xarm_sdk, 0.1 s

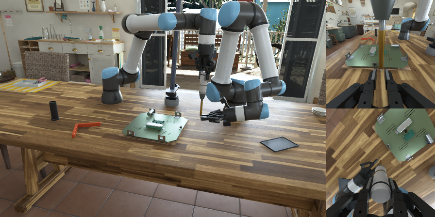R 366 240 1066, 0 0 -100, -68 -73 0, 35. L 370 265 847, 0 -97 -24, -100 0 0, 18. Camera 1522 347 1338, -90 -24 -37, -26 96 1
right.set_servo_cartesian([366.4, 240.4, 1066.3, 179.9, -0.3, -43.0])
right.set_gripper_position(347)
left.set_servo_cartesian([369.6, 265.5, 847.1, 180.0, -76.2, -89.9])
left.set_gripper_position(179)

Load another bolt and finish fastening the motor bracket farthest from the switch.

right.set_servo_cartesian([366.4, 240.4, 1071.8, 179.9, -0.3, -43.0])
right.set_gripper_position(228)
left.set_servo_cartesian([369.3, 268.5, 847.6, 179.9, -76.3, -89.8])
